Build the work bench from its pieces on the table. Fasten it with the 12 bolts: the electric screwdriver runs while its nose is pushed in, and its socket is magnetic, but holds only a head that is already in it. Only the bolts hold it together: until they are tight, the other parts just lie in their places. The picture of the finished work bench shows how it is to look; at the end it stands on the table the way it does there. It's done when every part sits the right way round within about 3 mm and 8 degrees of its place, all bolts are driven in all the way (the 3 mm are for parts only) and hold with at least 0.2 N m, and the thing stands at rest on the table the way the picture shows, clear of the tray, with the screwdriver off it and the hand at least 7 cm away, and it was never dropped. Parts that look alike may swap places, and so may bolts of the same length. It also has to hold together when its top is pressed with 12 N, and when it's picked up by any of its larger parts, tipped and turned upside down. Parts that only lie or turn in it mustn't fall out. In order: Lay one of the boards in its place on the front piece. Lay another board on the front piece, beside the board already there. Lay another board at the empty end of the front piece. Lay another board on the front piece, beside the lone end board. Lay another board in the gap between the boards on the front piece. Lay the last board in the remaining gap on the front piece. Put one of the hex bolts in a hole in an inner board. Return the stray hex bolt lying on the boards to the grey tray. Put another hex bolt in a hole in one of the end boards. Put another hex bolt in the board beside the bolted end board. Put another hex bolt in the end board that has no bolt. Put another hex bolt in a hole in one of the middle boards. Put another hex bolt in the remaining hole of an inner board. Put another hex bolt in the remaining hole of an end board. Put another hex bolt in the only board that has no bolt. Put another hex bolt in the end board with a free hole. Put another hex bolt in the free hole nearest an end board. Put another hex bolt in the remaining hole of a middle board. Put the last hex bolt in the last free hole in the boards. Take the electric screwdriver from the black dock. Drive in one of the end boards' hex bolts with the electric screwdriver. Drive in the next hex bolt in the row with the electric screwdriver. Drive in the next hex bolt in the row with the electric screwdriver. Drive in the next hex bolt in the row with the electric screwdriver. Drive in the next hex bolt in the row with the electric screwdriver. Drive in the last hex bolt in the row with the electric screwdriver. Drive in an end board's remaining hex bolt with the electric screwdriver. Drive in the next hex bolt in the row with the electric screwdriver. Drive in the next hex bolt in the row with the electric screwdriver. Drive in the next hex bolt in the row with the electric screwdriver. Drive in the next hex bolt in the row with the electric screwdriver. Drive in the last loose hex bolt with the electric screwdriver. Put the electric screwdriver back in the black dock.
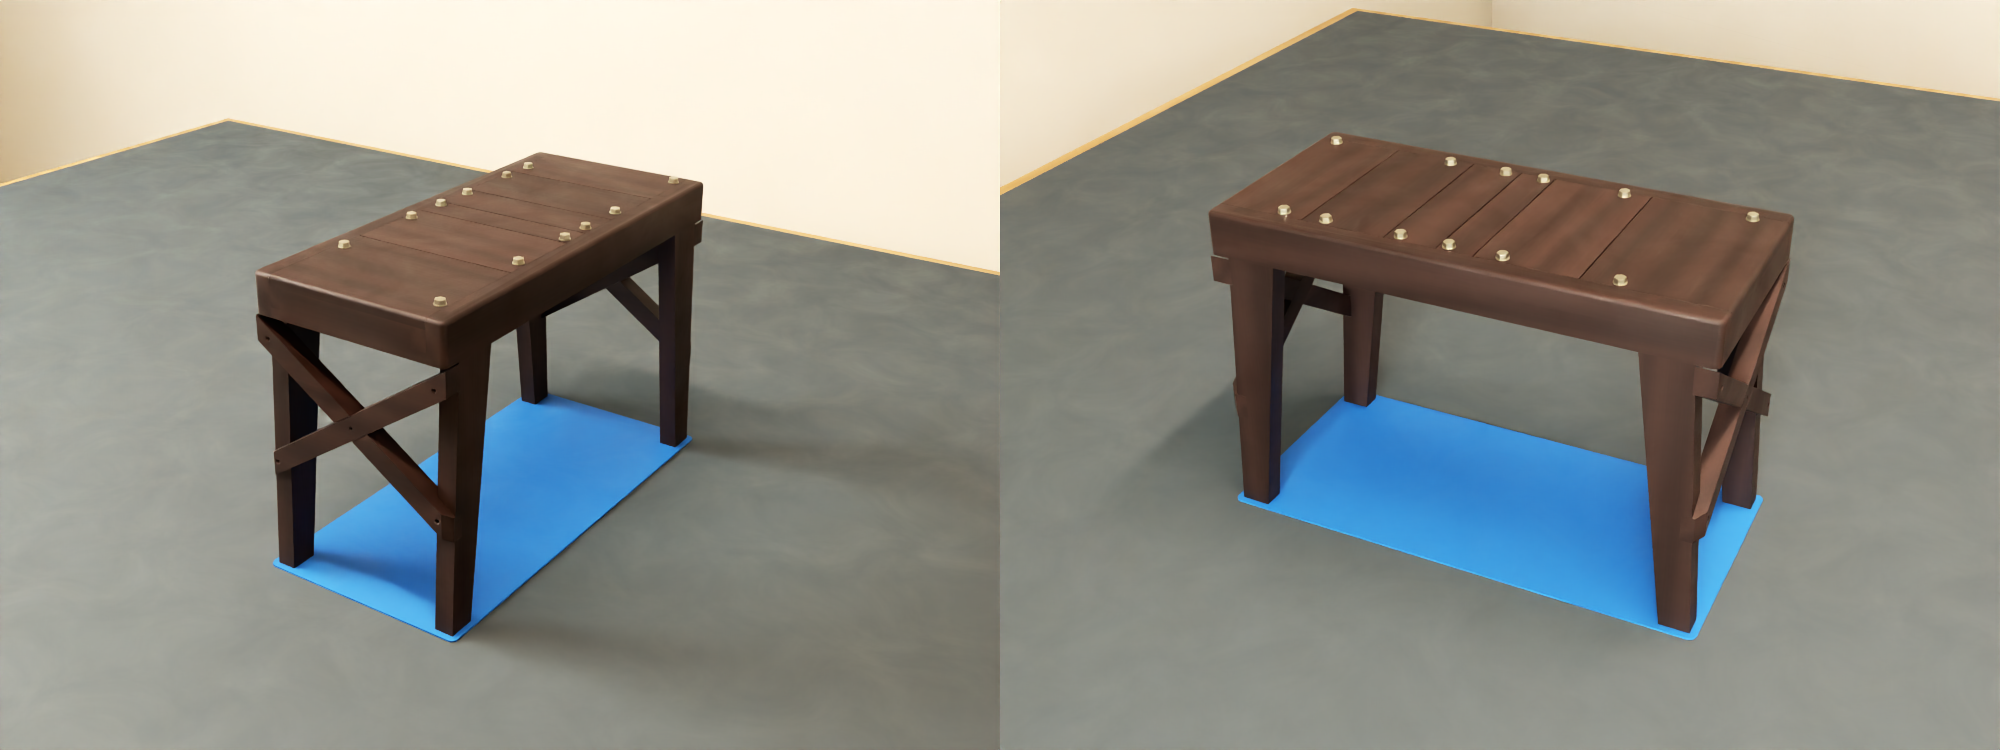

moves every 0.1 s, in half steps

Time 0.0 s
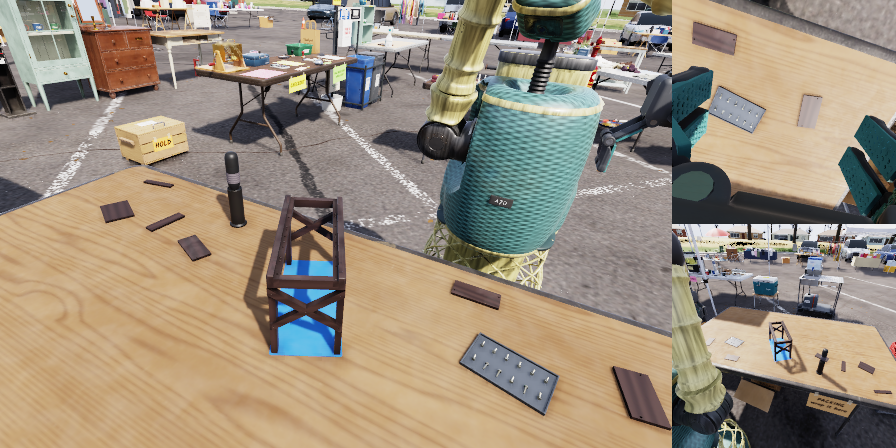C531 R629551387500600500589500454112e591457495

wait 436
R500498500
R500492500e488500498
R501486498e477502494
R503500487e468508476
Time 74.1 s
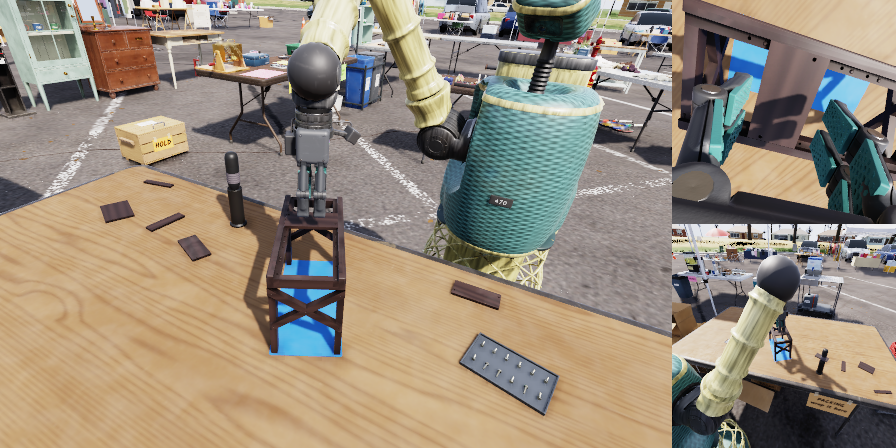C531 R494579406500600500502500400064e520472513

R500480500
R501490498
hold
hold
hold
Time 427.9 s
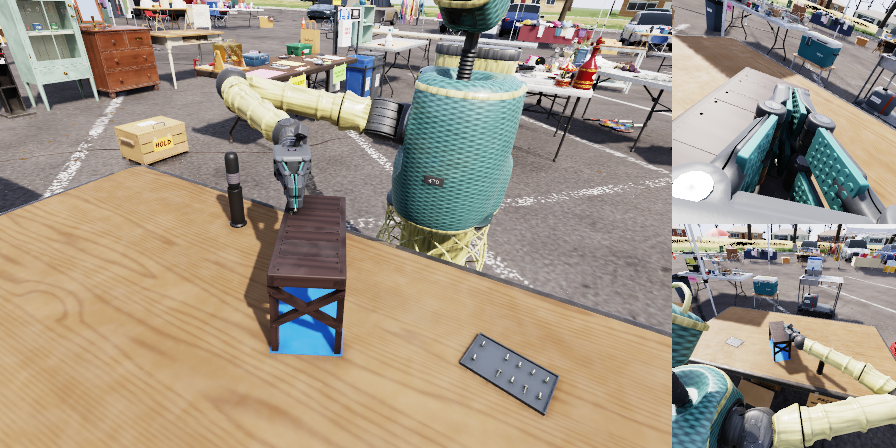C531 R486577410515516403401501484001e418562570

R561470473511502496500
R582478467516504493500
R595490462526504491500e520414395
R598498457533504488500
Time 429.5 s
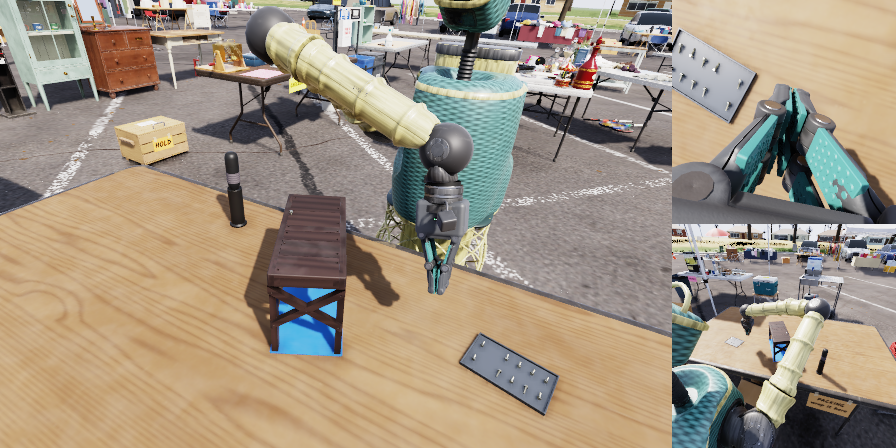C531 R555603374505595470413519545001e469517473

R571564455537522499500
R571562455530520502500e595546405
R571560458524516502500
R565560460520512501500
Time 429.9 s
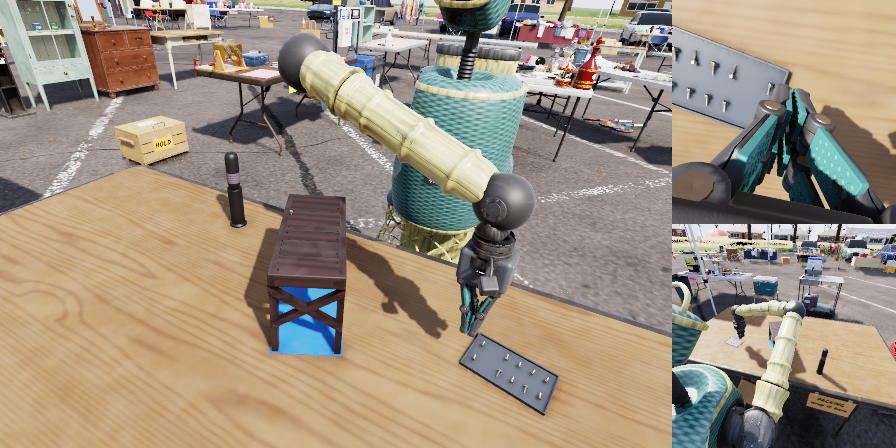C531 R571617365502600494421505561001e489527452

R553552468514508502500
R538546477506506502500e545538462
R517534488502502501500
R503522497500500500500
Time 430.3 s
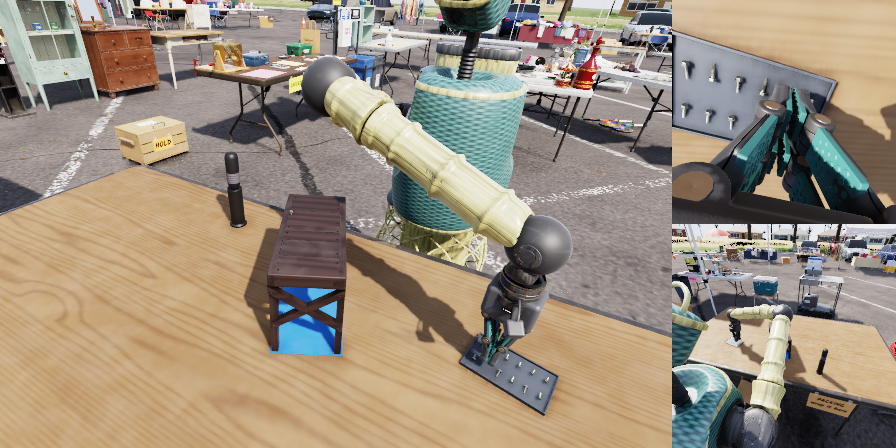C531 R579627360501600502424499564001e500535443

R498508499
hold
hold
R500500500
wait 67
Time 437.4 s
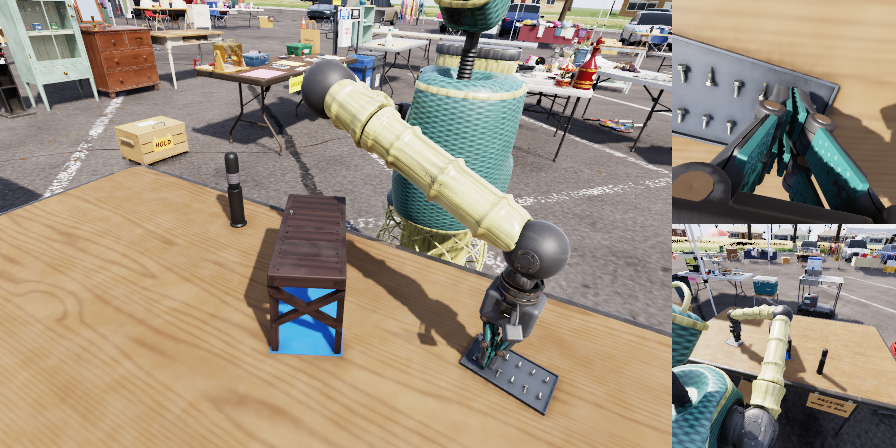C531 R579628359501600501423500564001e500535443

R502504501
R500508500
R500512500
R500514500
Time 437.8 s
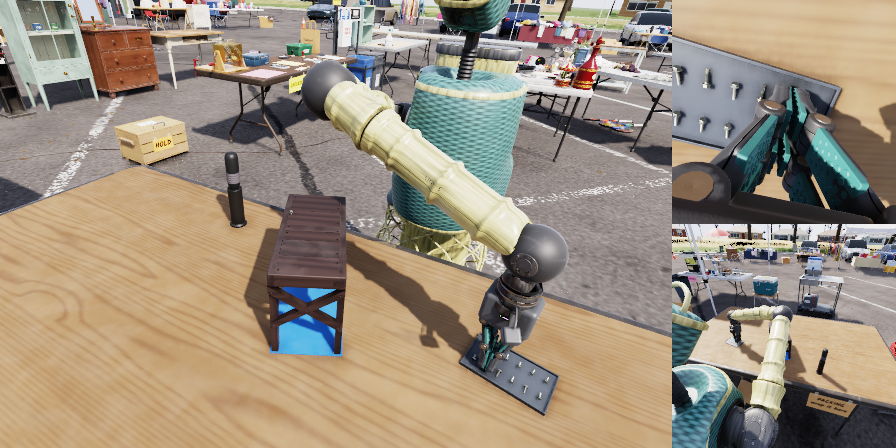C531 R579630359501600501423500564001e500536443

R502514501
R502510501
hold
R500500500500500500514
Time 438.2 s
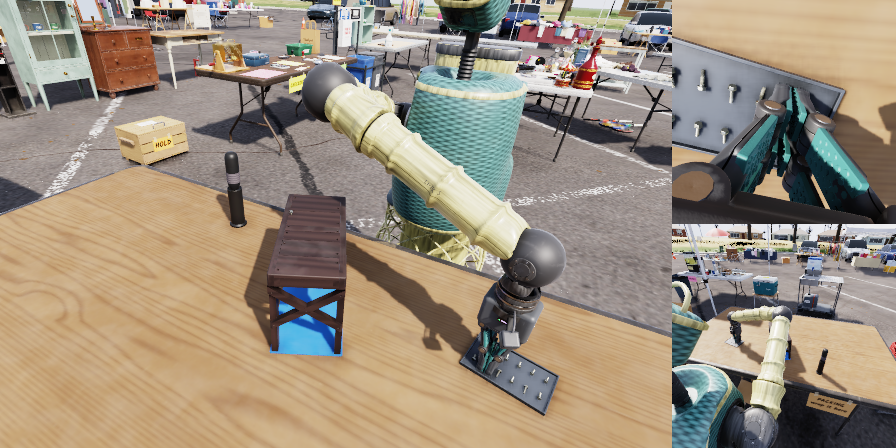C531 R579632360501600501423500564001e500537442

R500500500500500500503
hold
hold
hold
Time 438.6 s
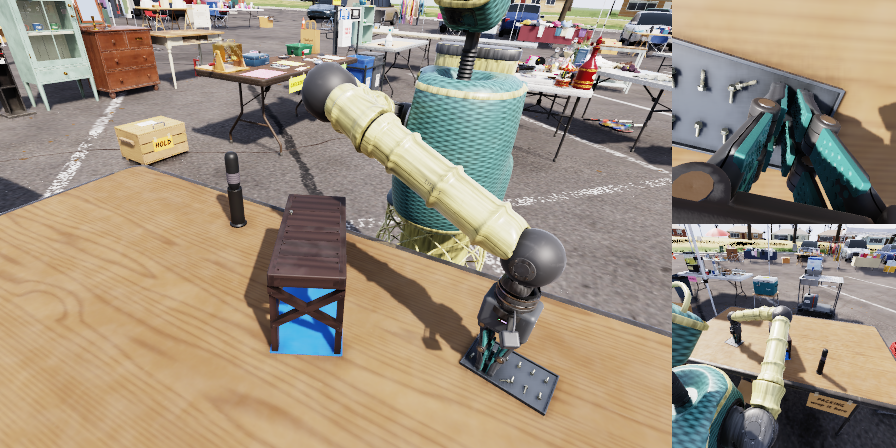C531 R579632359501600501423500564008e500537442

hold
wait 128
R500496500
R500488500
R508480496496498502500
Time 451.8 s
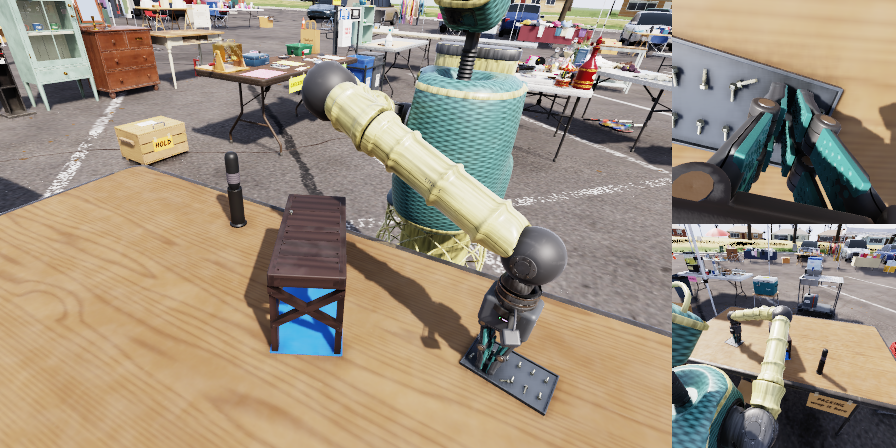C531 R579631359501600501423500564008e500536443

R529476487488496508500
R545476480482494516504e556466495
R551476480476492519500
R541484482479492516500
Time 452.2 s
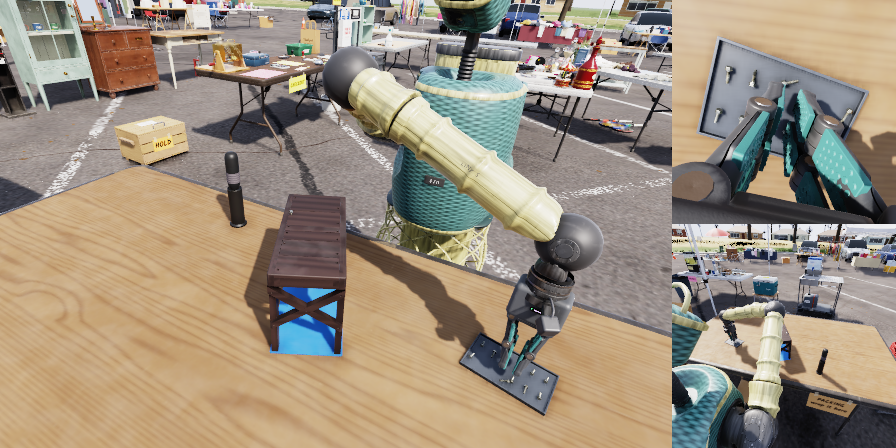C531 R587626356492599489421500561012e510529442

R525496489488496511500
R509506495
R501506498
hold
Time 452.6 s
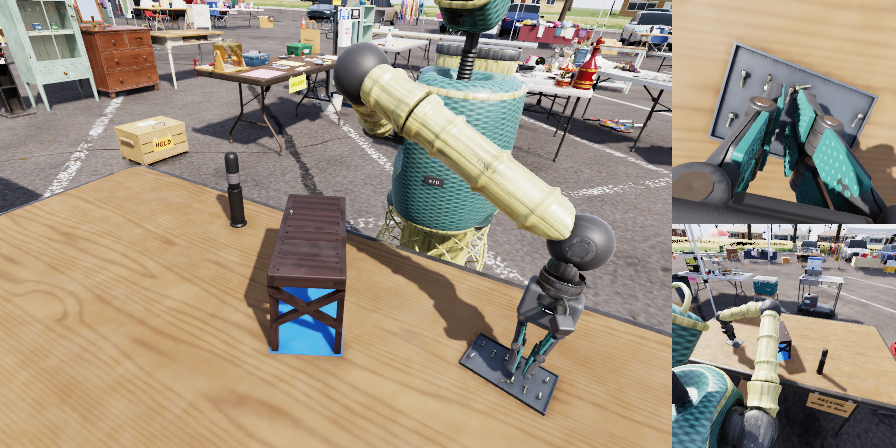C531 R590626354487598484420499560012e516527442

R502500501
hold
hold
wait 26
R500506500
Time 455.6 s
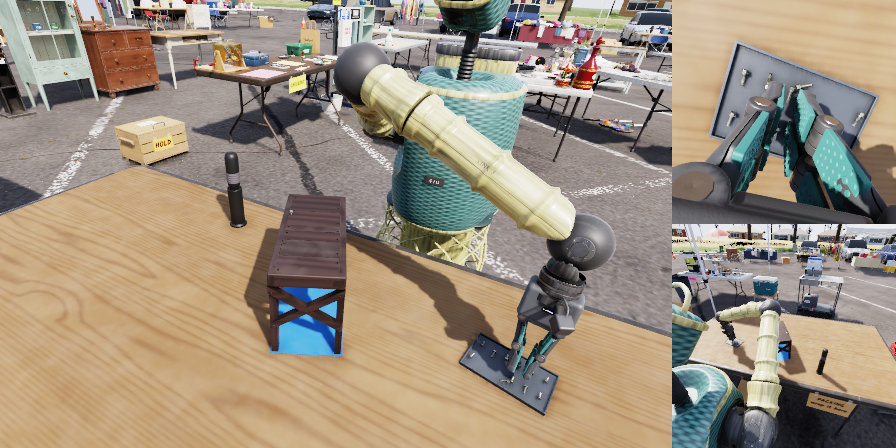C531 R591626354487598484420499560012e516527442

R502512501
R502518501
R500518500
R500516500e494512495
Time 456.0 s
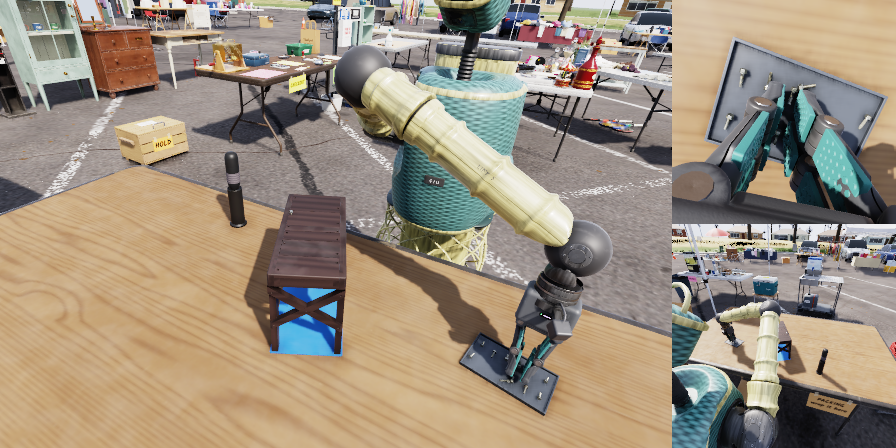C531 R591629354487598484420499560012e517528441

R500510500
hold
hold
R500502500500500500488
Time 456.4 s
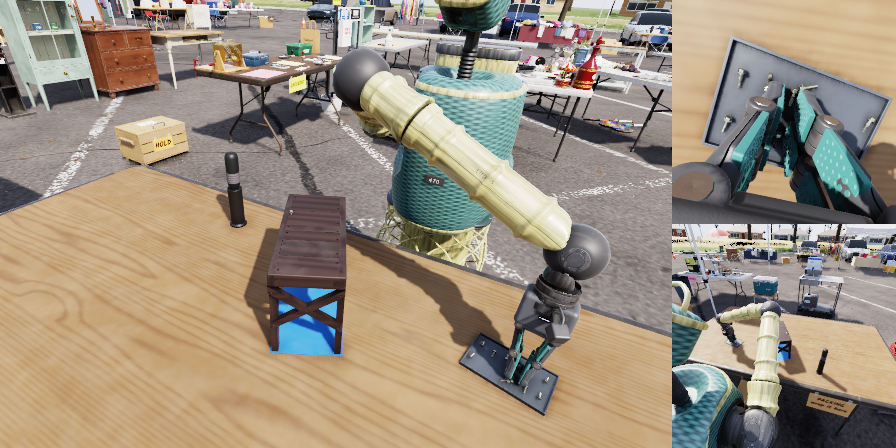C531 R591631354487598484420499560012e516530440

R502496501
hold
R500504500
hold
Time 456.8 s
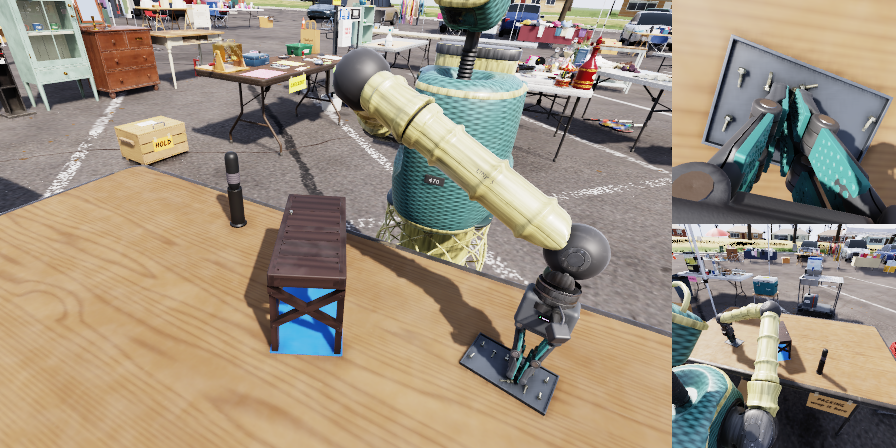C531 R591631355487598484420500559006e516530440

hold
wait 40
R500496500
R497488500
R486474498
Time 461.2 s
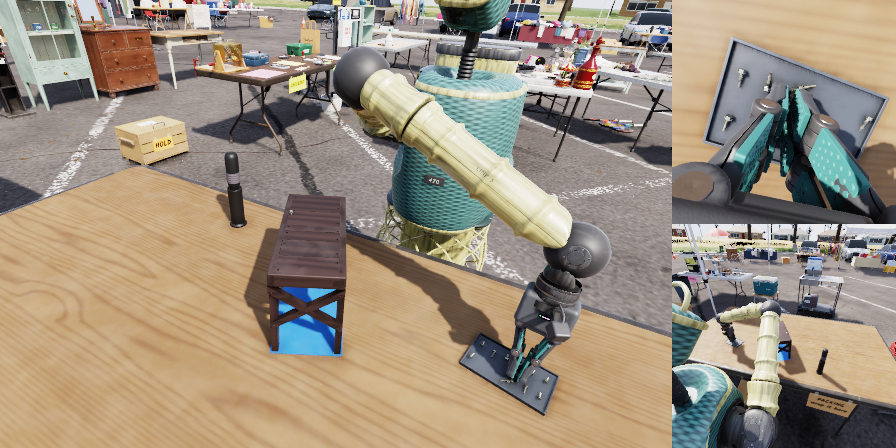C531 R590629355487598484420499559006e516529441

R466462497500504503500
R441452493504512508500e483478517
R421450492507518514500
R410450490509526520500
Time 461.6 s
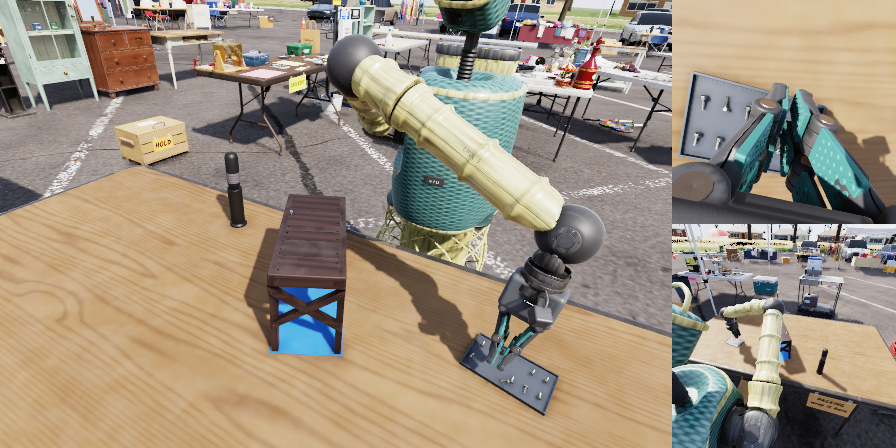C531 R576619353479597488426492567006e512524444

R404446490508532528500e521470509
R402444489507536535500
R402444486506540539500
R402444483505544544500e562488492
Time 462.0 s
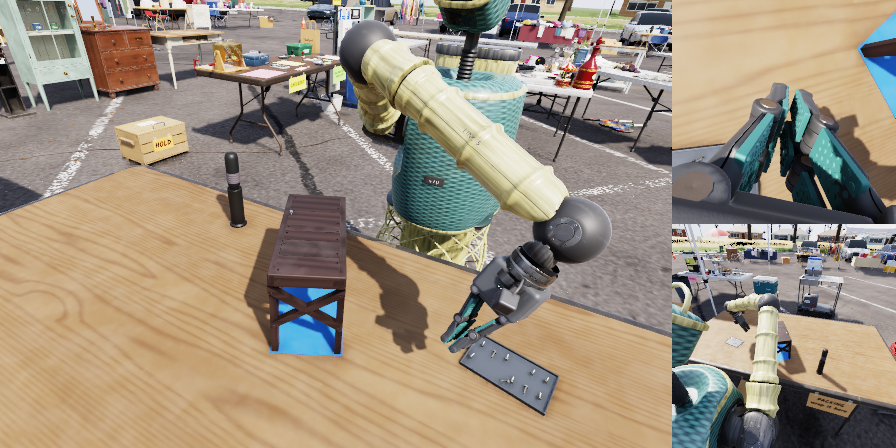C531 R555607350455589502452473584006e519518446

R403442482502544548500
R406442482498542553500e569508482
R408438483494540557500
R405438486493536559500
